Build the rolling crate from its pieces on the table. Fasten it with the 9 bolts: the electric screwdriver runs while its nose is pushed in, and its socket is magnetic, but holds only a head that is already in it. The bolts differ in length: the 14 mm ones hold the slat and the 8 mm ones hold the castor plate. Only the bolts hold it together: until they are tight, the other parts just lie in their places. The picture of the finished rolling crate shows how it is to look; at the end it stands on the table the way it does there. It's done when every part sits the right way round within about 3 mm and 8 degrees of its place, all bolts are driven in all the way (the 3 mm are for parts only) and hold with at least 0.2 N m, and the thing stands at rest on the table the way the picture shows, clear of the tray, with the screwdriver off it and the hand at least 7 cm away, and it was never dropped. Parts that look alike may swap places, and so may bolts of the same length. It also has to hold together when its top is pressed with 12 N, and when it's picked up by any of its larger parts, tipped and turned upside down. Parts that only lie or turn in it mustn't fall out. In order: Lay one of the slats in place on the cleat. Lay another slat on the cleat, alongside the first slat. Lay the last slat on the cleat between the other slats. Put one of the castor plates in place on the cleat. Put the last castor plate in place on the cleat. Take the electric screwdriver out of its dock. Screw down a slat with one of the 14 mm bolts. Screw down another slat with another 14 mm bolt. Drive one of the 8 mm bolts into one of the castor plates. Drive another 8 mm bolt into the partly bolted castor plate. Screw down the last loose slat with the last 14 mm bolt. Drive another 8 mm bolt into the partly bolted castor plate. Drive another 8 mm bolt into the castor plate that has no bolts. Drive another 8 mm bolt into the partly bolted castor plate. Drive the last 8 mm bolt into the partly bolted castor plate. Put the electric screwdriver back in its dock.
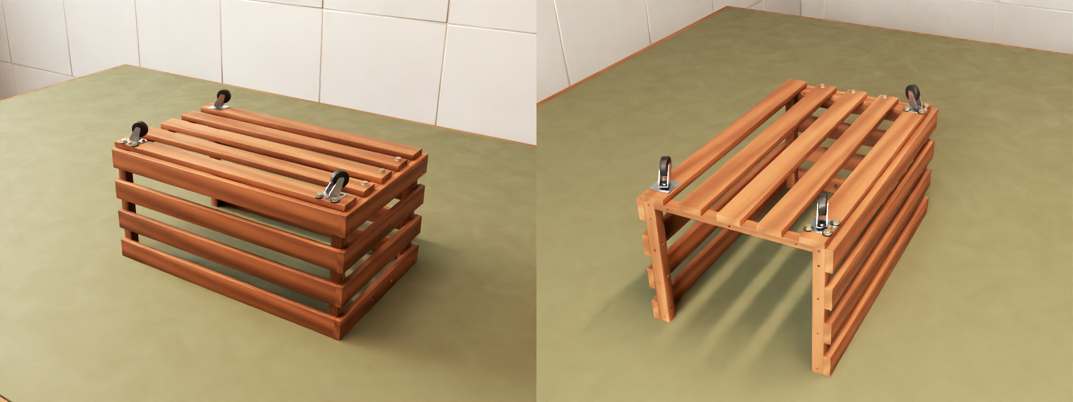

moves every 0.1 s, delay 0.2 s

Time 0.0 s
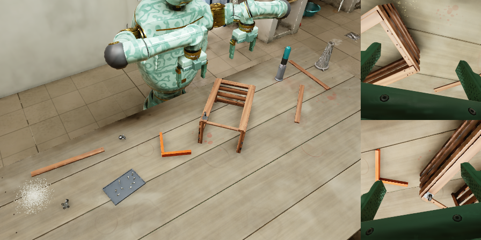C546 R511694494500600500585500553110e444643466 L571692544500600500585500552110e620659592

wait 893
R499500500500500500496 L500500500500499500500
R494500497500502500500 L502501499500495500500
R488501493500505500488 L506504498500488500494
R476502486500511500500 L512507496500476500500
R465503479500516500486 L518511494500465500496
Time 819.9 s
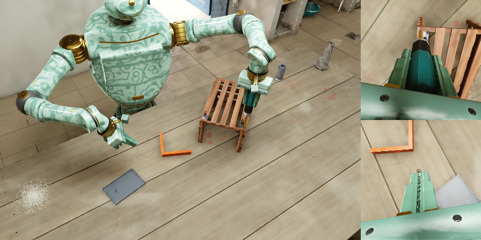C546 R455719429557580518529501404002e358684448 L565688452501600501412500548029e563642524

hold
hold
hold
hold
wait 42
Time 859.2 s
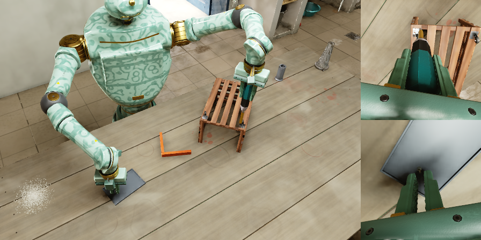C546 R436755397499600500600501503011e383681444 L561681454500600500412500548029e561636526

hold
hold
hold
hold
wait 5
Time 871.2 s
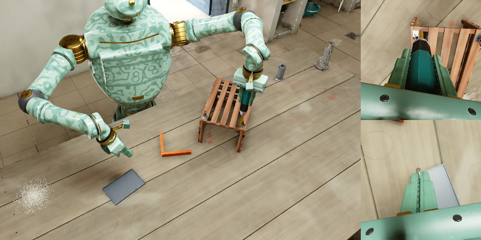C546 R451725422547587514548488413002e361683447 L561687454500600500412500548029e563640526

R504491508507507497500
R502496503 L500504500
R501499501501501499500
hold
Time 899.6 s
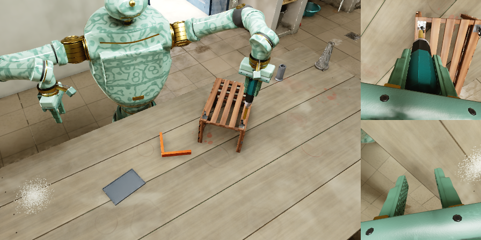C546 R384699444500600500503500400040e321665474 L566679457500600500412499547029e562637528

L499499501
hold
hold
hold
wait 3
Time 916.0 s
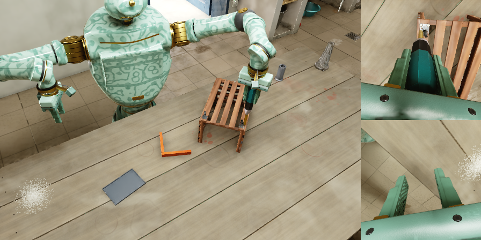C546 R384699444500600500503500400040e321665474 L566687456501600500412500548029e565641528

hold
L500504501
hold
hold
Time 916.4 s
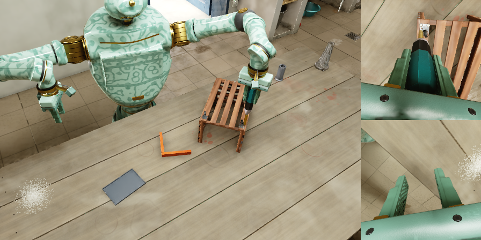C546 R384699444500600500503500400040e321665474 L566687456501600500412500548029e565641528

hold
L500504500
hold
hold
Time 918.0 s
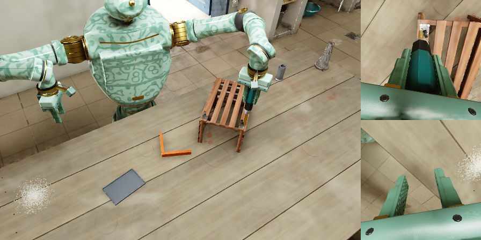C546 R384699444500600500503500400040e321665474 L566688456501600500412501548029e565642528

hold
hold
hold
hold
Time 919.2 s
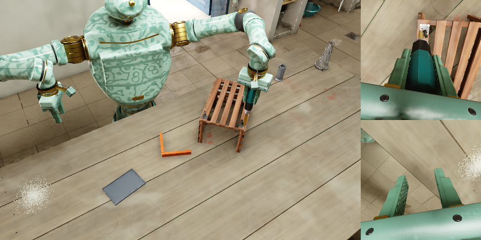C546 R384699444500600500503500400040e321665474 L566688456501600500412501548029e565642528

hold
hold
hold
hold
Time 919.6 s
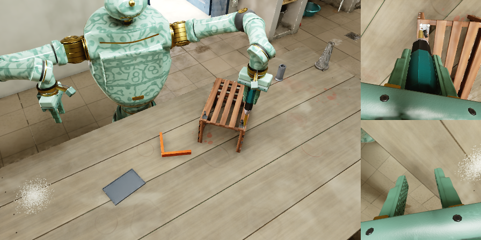C546 R384699444500600500503500400040e321665474 L566688456501600500412501548029e565642528

hold
hold
hold
hold
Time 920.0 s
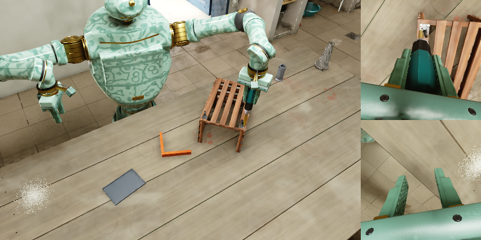C546 R384699444500600500503500400040e321665474 L566688457501600500412501548029e565642528

hold
hold
hold
hold
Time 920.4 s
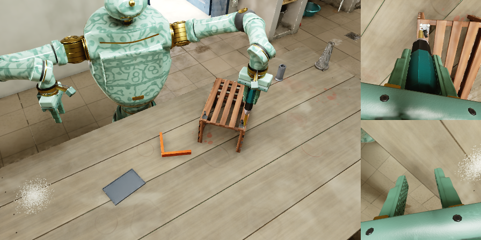C546 R384699444500600500503500400040e321665474 L566688457501600500412501548028e565642528

hold
hold
hold
hold
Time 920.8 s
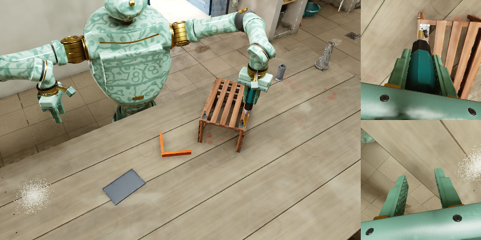C546 R384699444500600500503500400040e321665474 L566688457501600500412501548029e565642528

hold
hold
hold
hold
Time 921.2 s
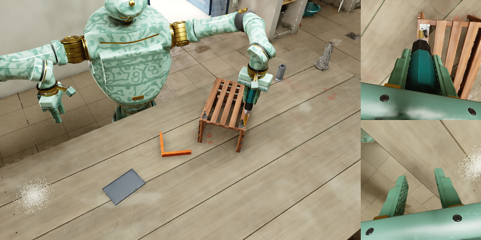C546 R384699444500600500503500400040e321665474 L566688457501600500412500548029e565642528

hold
hold
hold
hold
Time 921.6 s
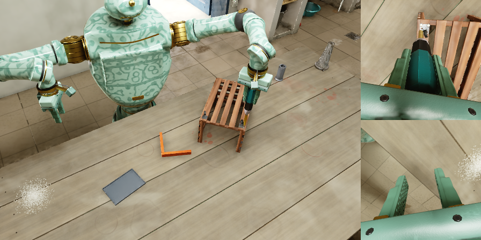C546 R384699444500600500503500400040e321665474 L566688457501600500412501548029e565642528

hold
hold
hold
hold
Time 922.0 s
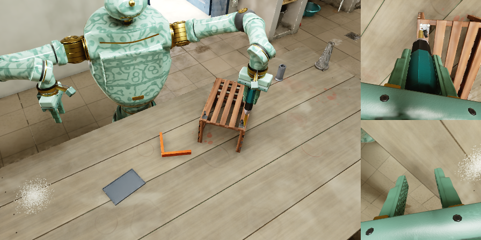C546 R384699444500600500503500400040e321665474 L566688457501600500412501548029e565642528

hold
hold
hold
hold
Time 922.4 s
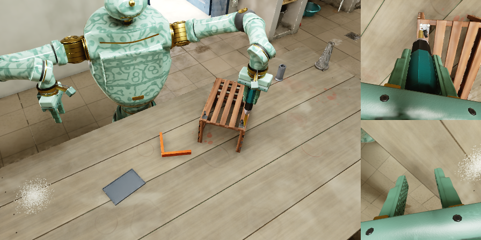C546 R384699444500600500503500400040e321665474 L566688457501600500412500548029e565642528

hold
hold
hold
hold
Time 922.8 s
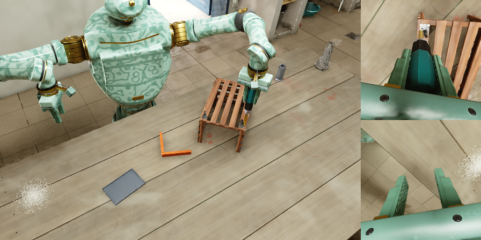C546 R384699444500600500503500400040e321665474 L566688457501600500412500548029e565642528

hold
hold
hold
hold
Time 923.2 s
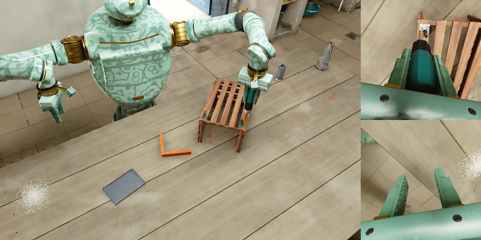C546 R384699444500600500503500400040e321665474 L566688457501600500412500548029e565642528

hold
hold
hold
hold
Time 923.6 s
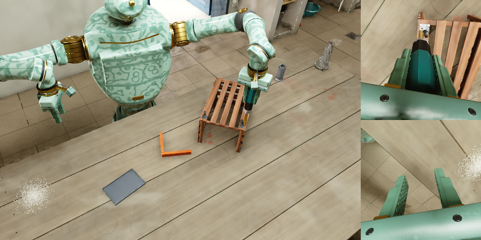C546 R384699444500600500503500400040e321665474 L566688457501600500412501548029e565642528

hold
hold
hold
hold
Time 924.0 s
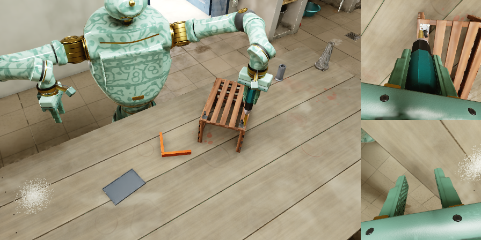C546 R384699444500600500503500400040e321665474 L566688457501600500412500548029e565642528

hold
hold
hold
hold
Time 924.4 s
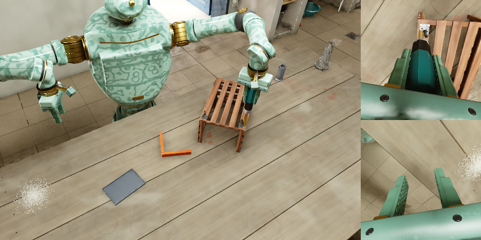C546 R384699444500600500503500400040e321665474 L566688457501600500412500548029e565642528

hold
hold
hold
hold
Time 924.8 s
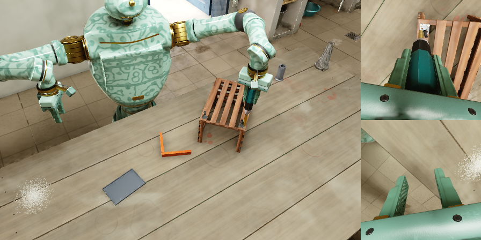C546 R384699444500600500503500400040e321665474 L566688457501600500412500548029e565642528

hold
hold
hold
L501502501499500501500
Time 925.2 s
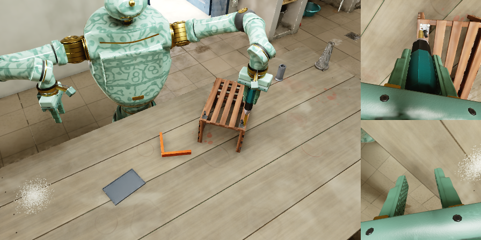C546 R384699444500600500503500400040e321665474 L566688457501600500412500548029e565642528

L502500503498500502500
L504499507495500503500
L506499511491500505500
L508500514488500506500
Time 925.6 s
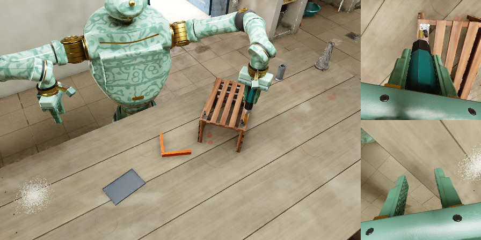C546 R384699444500600500503500400040e321665474 L566687457500600499412500548029e566642529

L508502515488500507500
L507502514489500506500
L506503513490500506500
L505502511491500505500
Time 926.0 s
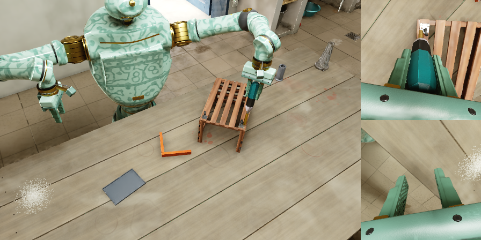C546 R384699444500600500503500400040e321665474 L569688462491598483412500548029e572648542

L504501508493500504500
L502500505496500503500
L501498503
L500496502499500501500
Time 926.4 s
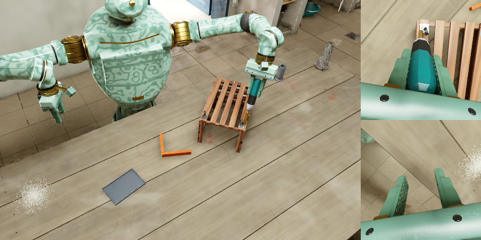C546 R384699444500600500503500400040e321665474 L572689467484594470412500548029e576656553

L500493502
L500489502
L501486503
L510484507501502498500
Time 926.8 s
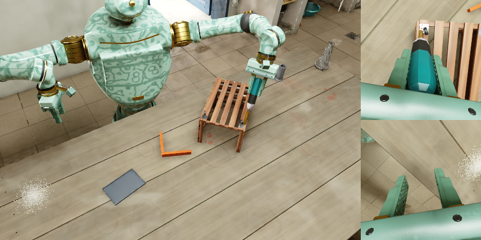C546 R384699444500600500503500400040e321665474 L572688467483593469412500548029e576656554

L524484514503504496500e498490501
L537489520505506495500
L546496523507508493500
L550502524509509492500
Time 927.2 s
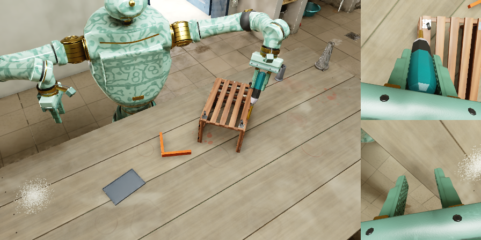C546 R384699444500600500503500400040e321664475 L577682470484594471414501550029e575654554

L551504524510510492500e498497490
L550504525510510493500
L551504525510509493500
L547502522508509493500
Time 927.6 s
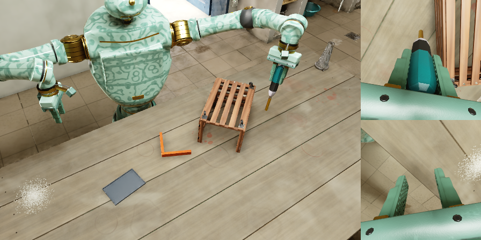C546 R384699444500600500503500400040e321664475 L597682480491598484421503561029e574651552

L539502518507508495500
L529502514506505496500
L519501510504503497500
L510499506502502498500
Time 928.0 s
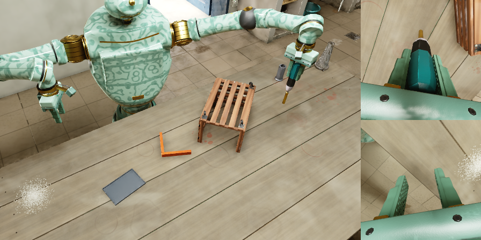C546 R384699444500600500503500400040e321664475 L616684489497600496430501571029e573648545

hold
hold
hold
hold
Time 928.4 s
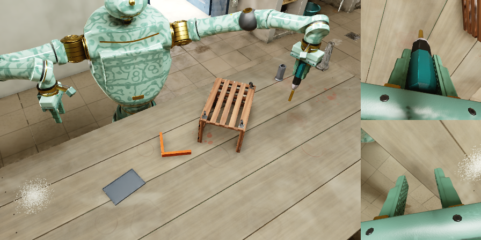C546 R384699444500600500503500400040e321664475 L622684492500600500432500573029e572647541

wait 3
B499501501
B494504506
B486509515
L501499504500500500500 B476515524
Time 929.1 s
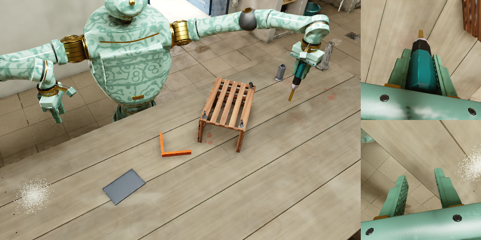C546 R385699444500600500503500400040e322664475 L622684492500600500432500573029e572647541

B467521532
B461525539
R500499502 B458526543
B457526543
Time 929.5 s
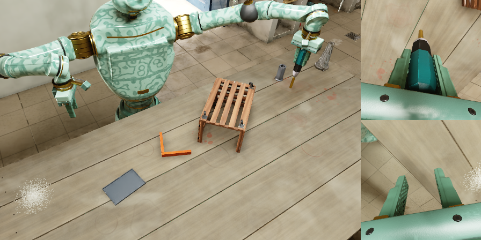C546 R397699453500600501511501401040e330664478 L631684520500600501426500568029e576647561

B458526541
B463524537
B470520531
L499498498 B479514522
